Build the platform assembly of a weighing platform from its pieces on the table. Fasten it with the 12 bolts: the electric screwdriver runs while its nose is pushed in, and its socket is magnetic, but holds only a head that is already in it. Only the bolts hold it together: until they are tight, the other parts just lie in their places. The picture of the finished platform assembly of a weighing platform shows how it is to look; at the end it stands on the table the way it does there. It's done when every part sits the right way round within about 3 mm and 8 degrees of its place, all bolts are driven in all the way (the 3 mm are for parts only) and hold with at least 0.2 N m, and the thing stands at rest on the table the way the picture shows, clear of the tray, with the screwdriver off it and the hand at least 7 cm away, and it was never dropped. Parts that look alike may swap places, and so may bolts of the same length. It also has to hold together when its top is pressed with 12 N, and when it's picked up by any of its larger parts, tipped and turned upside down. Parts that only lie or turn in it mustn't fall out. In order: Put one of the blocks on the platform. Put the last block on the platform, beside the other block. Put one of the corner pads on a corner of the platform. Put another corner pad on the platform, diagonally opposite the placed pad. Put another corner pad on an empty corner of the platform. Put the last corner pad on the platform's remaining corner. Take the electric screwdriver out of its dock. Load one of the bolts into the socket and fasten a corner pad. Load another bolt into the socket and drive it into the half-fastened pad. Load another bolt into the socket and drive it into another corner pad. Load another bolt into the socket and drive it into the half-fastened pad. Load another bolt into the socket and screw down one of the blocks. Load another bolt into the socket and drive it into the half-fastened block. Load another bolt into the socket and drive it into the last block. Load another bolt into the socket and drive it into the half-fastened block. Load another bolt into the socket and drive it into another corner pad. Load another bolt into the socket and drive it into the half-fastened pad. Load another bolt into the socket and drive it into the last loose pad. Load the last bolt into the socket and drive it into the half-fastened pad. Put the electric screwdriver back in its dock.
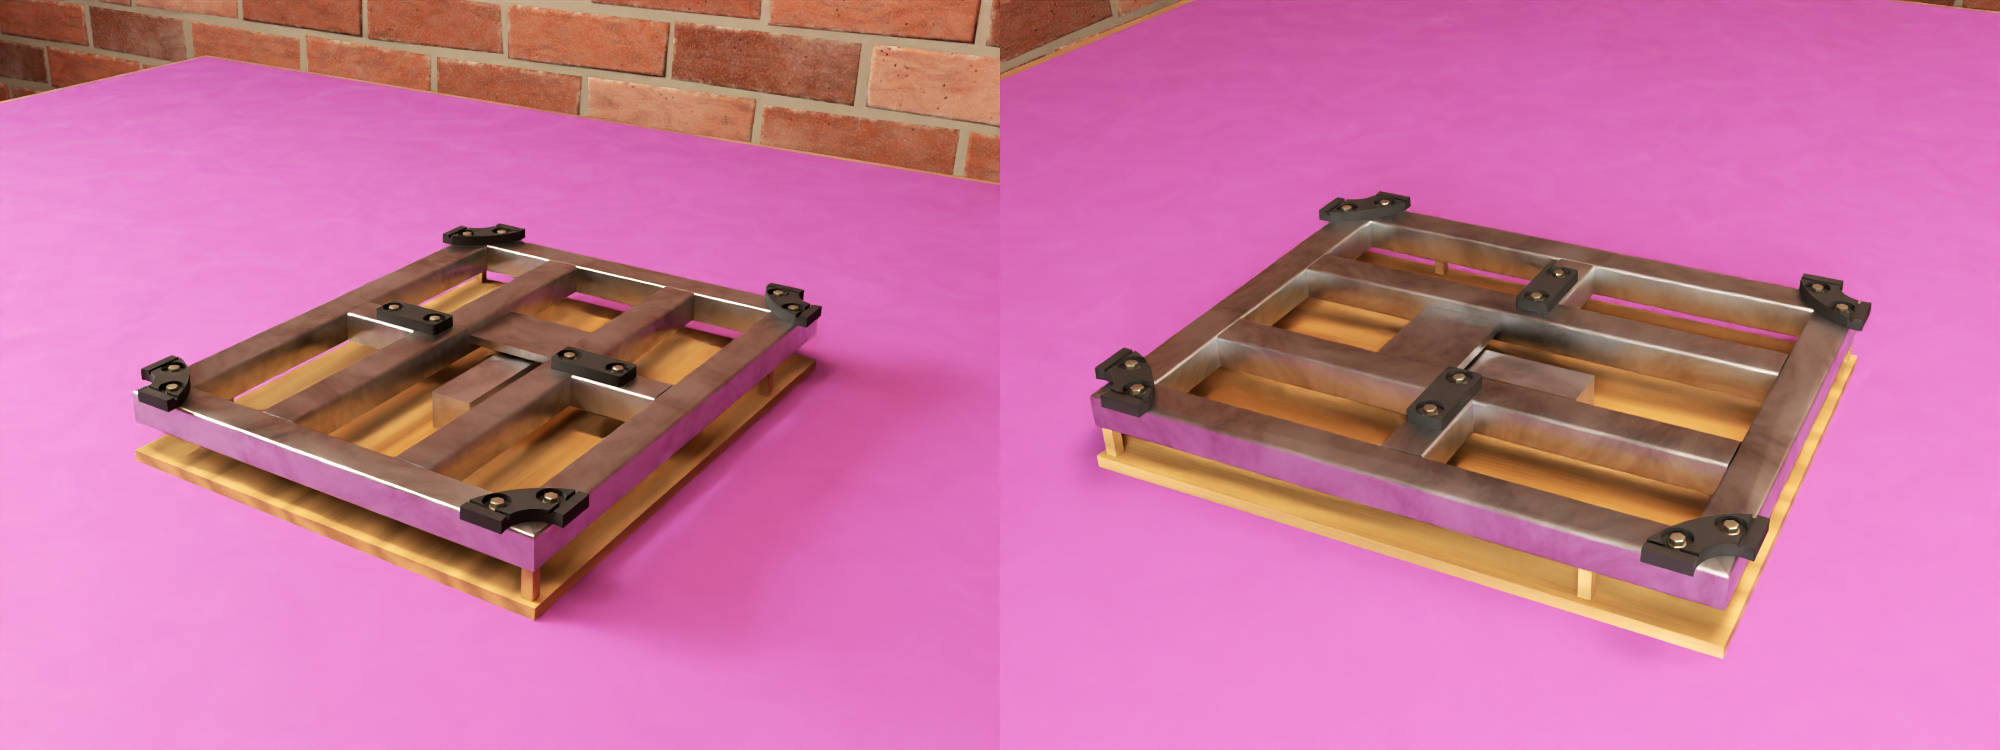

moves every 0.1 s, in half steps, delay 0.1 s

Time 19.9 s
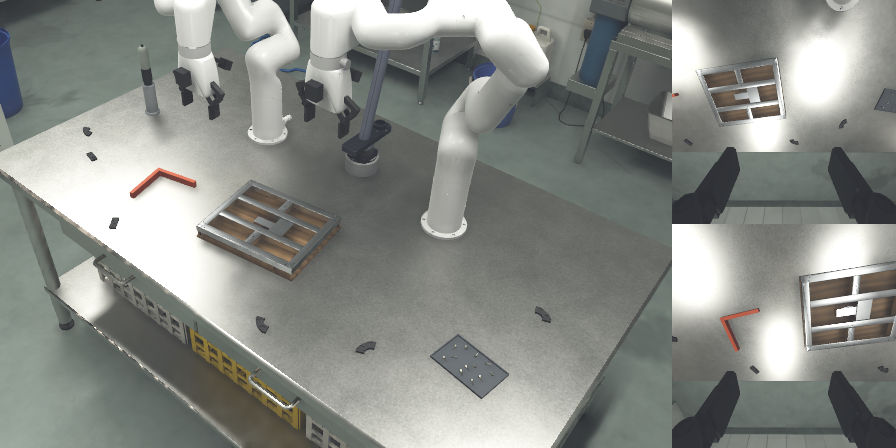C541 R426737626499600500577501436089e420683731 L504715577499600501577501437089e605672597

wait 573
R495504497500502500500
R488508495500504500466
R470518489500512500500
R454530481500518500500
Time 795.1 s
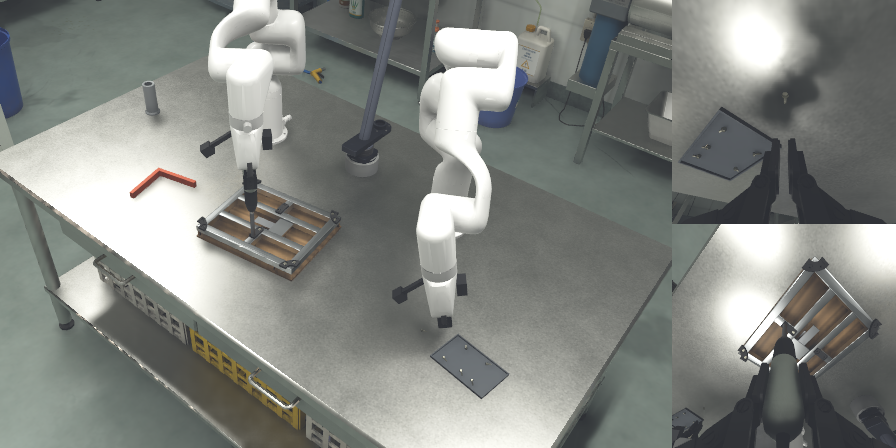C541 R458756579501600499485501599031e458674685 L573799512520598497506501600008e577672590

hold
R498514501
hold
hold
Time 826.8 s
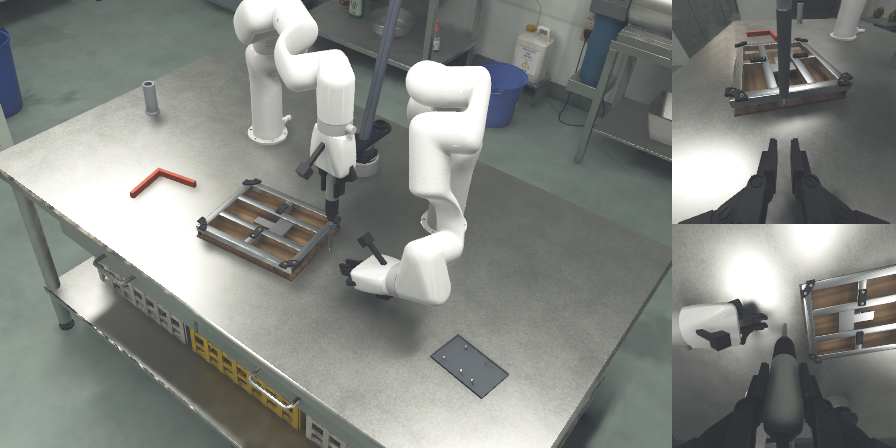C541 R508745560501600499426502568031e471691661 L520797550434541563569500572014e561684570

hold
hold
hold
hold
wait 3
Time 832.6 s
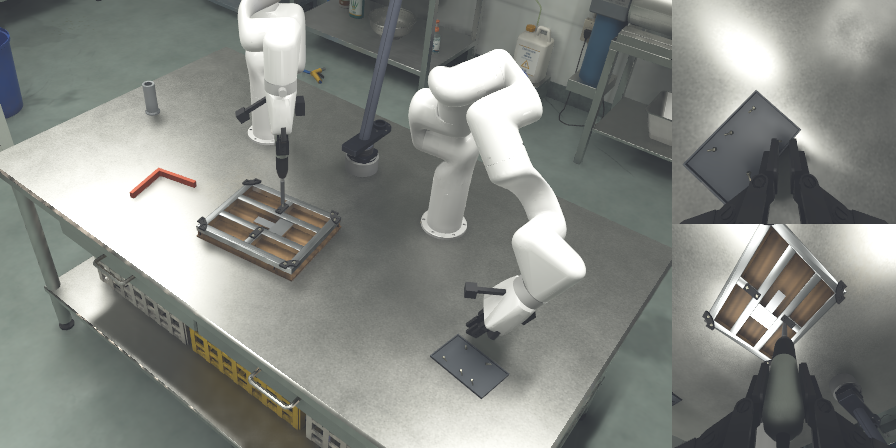C541 R476749606500600498485502599031e460669710 L590794500450586510510494599011e575681569

L571516448490480486500
L552512460491484490500
L533508477494490493500
L514506490497494497500
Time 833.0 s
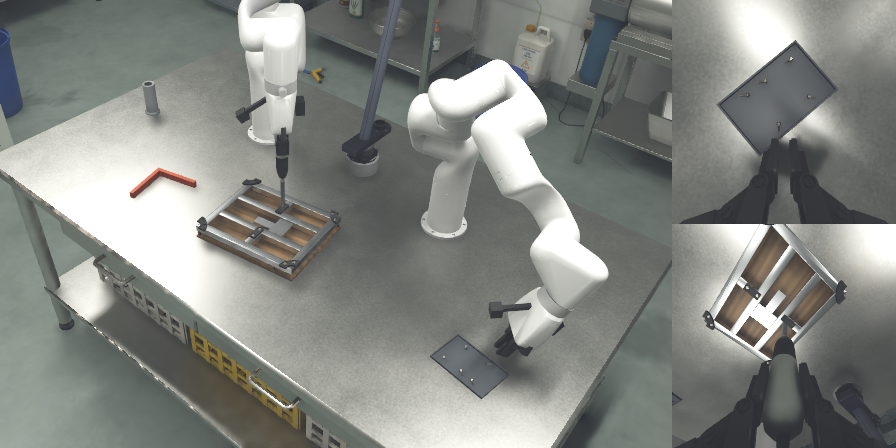C541 R476749605500600498485502599031e460669710 L604797490457590498496500600011e575685562

hold
hold
hold
hold
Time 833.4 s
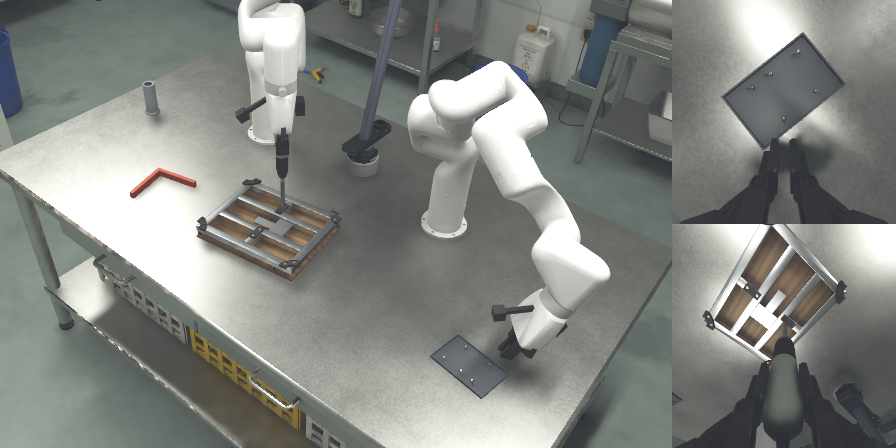C541 R476749605500600498485502599031e460669710 L605798490458590497494501600011e575685562

hold
L500500500
hold
hold
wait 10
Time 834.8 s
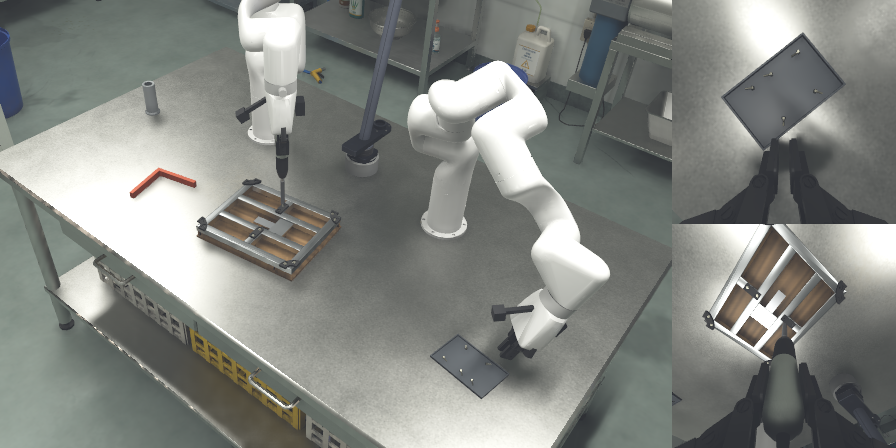C541 R476749605500600498485502599031e460669710 L605798490458590497494501600011e575685562

hold
hold
hold
hold
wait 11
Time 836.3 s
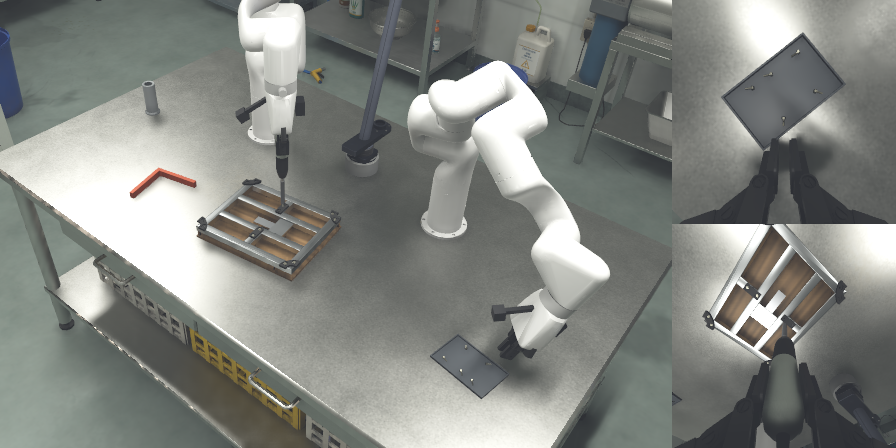C541 R476749605500600498485502599031e460669710 L605798490458590497494501600011e575685562

hold
hold
hold
hold
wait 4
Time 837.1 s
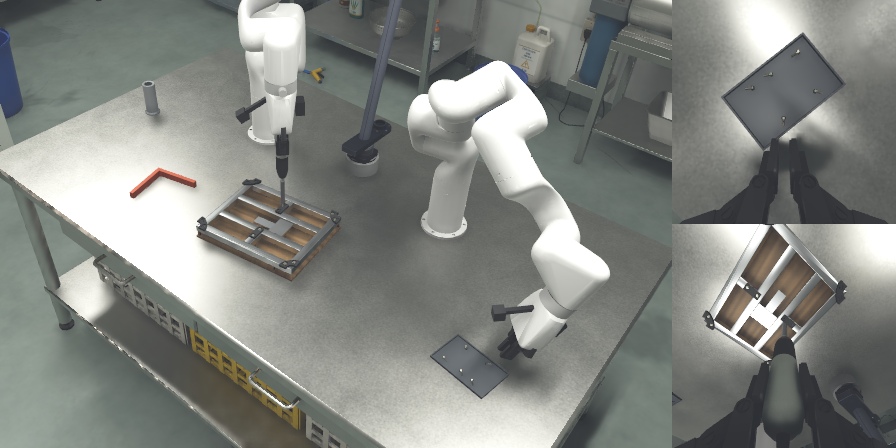C541 R476749605500600498485502599031e460669710 L605798490458590497494501600011e575685562

hold
hold
hold
hold
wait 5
